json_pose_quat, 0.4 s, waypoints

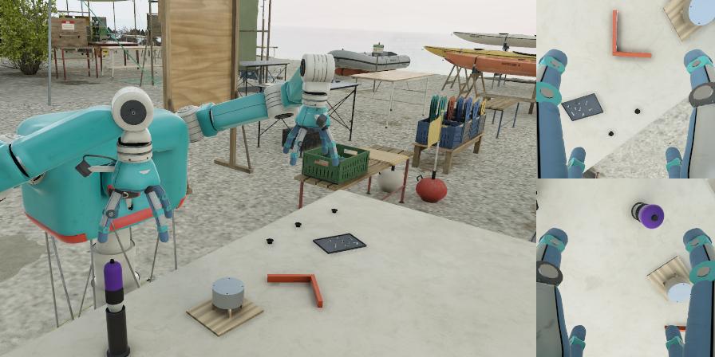R 477 -256 316, 0 0 -100, 0 100 0, 126, tips 0 -73 123, 72 0 123, 0 72 123, -72 0 123. L 541 220 368, 0 -1 -100, 0 -100 1, 126, tips 0 73 123, 73 0 123, 0 -73 123, -73 0 123. Base. Camera 1129 -732 675, -57 76 -32, 79 61 5
{"right": {"position": [0.477, -0.256, 0.316], "rotation": [0.002, 0.001, -1.000, 0.000], "gripper": 0.126, "thumb": [0.000, -0.073, 0.123], "index": [0.072, 0.000, 0.123], "middle": [0.000, 0.072, 0.123], "ring": [-0.072, 0.000, 0.123]}, "left": {"position": [0.541, 0.220, 0.368], "rotation": [0.003, 1.000, -0.001, -0.002], "gripper": 0.126, "thumb": [0.000, 0.073, 0.123], "index": [0.073, 0.000, 0.123], "middle": [0.000, -0.073, 0.123], "ring": [-0.073, 0.000, 0.123]}, "base": [0.000, 0.000, 0.000]}

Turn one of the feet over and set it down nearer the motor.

{"right": {"position": [0.476, -0.256, 0.316]}, "base": [0.027, 0.000, 0.000]}
